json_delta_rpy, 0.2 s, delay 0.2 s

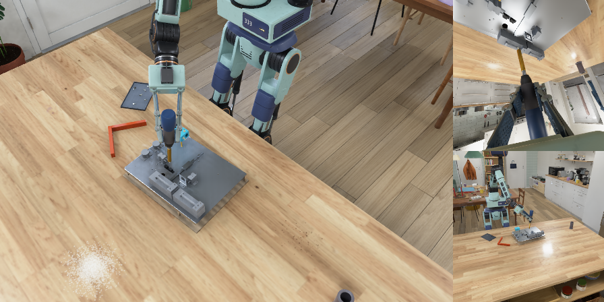R 629 280 1000, 54 63 -56, -80 60 -9, 29. Base. Camera 1014 910 1765, -45 -48 -75, -72 69 0

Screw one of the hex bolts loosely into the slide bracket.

{"arm": {"position": {"x": 0.8, "y": 1.8, "z": -20.5}, "rotation": {"roll": 0.7, "pitch": 0.5, "yaw": 0.8}, "grip": 0.00}}
